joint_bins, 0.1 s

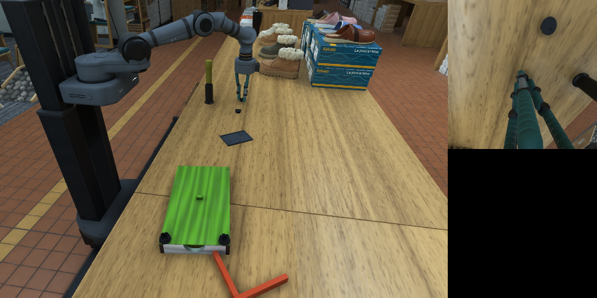R joints -15 -22 69 48 -21 75 44, 617 338 25, -1 0 -100, -49 -87 0, 23. Torso joints 704. Base. Camera 695 -981 610, -11 82 -57, 99 14 2

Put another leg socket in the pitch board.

137 120 116 144 130 122 132 0 128 128 128 128
